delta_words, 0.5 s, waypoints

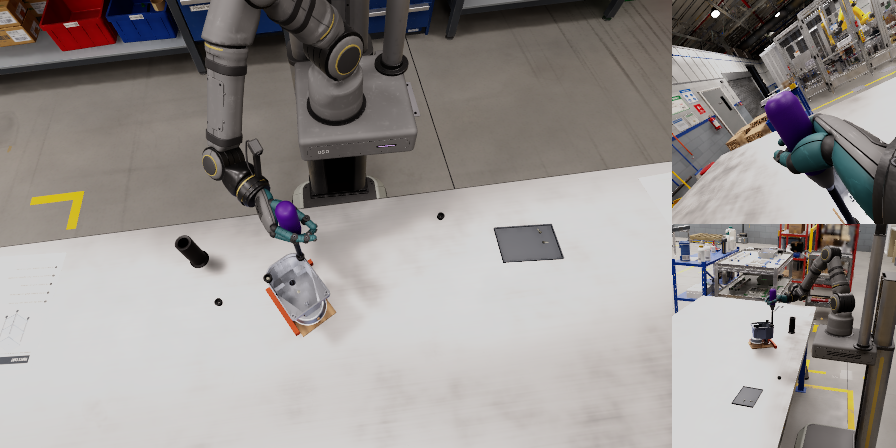R -67 590 303, 97 22 -12, -12 -2 -99, 0, tips 14 43 101, 18 66 106, 3 44 104. Base. Camera 870, -4 89 46, 100 4 0

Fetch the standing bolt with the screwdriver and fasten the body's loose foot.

R up 2 tipaway 0t499506498i500499500m501498499 B500500500
